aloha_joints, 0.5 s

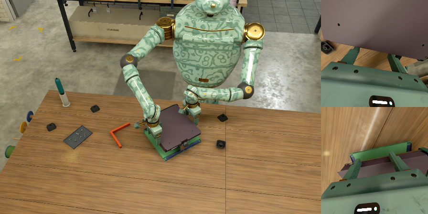R joints 89 34 -109 75 -113 78 70, 547 -239 96, 1 0 -100, -76 -65 -1, 80. L joints 57 2 -75 88 95 -126 73, 385 -49 96, -2 2 -100, -76 -65 0, 80. Torso joints 349. Base. Camera 1497 -13 1385, -67 -13 -73, -16 99 -3
[0.999, 0.029, -1.317, 1.541, 1.662, -2.199, 1.271, 0.72, 1.548, 0.598, -1.902, 1.314, -1.964, 1.355, 1.220, 0.73, 0.349, 0.000, 0.000, 0.000]

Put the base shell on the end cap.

[1.000, 0.009, -1.317, 1.529, 1.648, -2.191, 1.271, 0.72, 1.542, 0.614, -1.896, 1.344, -1.953, 1.352, 1.230, 0.73, 0.349, 0.000, 0.000, 0.000]
